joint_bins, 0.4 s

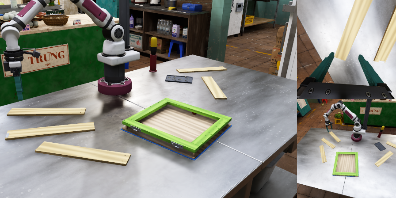R joints 94 42 88 -15 59 3, -30 -456 94, 1 0 -100, 91 -40 1, 76. Camera 1113 -875 559, -65 65 -40, 70 71 2

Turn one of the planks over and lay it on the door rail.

140 171 92 129 122 165 242
